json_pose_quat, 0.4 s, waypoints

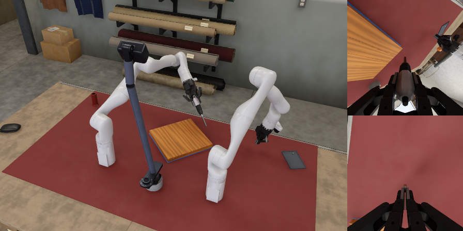R 498 -479 839, 6 22 -97, -83 -53 -17, 2. L 542 -53 986, -50 -60 -62, 25 -79 57, 29. Camera -997 -499 2074, 74 29 -60, 37 -93 1
{"right": {"position": [0.498, -0.479, 0.839], "rotation": [0.112, -0.875, 0.470, 0.029], "gripper": 0.002}, "left": {"position": [0.542, -0.053, 0.986], "rotation": [0.326, 0.899, 0.033, -0.292], "gripper": 0.029}}

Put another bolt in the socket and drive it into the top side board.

{"right": {"position": [0.484, -0.420, 0.849], "rotation": [0.157, -0.959, 0.234, 0.007], "gripper": 0.000}, "left": {"position": [0.546, -0.058, 0.987], "rotation": [0.340, 0.890, 0.031, -0.302], "gripper": 0.015}}
